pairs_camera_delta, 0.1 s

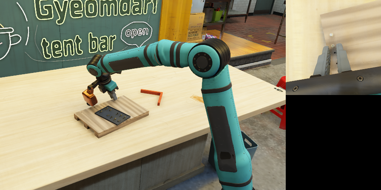R -155 11 1389, 25 67 70, 69 39 -61, 14. Base. Camera 725, 7 -88 -47

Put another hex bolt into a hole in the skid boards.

position x=+3 y=-14 z=-14 rotation rx=-2.4 ry=-1.4 rz=+2.2 | base forward=+0 left=+0 turn_left=+0.0
